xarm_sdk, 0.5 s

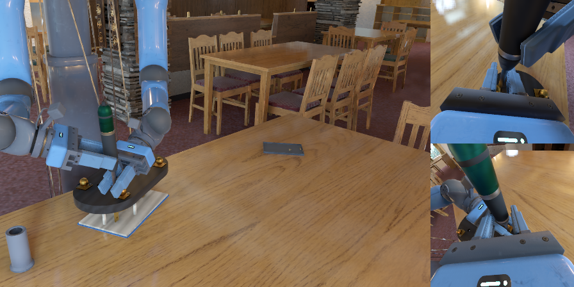R 531 -128 213, 24 90 -37, 93 -32 -18, 37. L 533 -130 135, 44 -77 -45, -86 -50 2, 24. Base. Camera 1291 -403 573, -74 55 -38, 58 81 3
right.set_servo_cartesian([530.9, -127.7, 213.0, -153.5, -65.7, 46.5])
right.set_gripper_position(338)
left.set_servo_cartesian([532.6, -130.4, 134.8, 177.5, -63.1, -57.4])
left.set_gripper_position(216)
base.move(0.0, 0.0, 0.0)

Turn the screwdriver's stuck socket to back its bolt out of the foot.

right.set_servo_cartesian([533.5, -126.2, 211.4, -155.6, -65.8, 56.7])
right.set_gripper_position(331)
left.set_servo_cartesian([530.3, -134.9, 133.8, 172.2, -63.3, -66.5])
left.set_gripper_position(215)
base.move(-0.1, 0.0, 0.0)
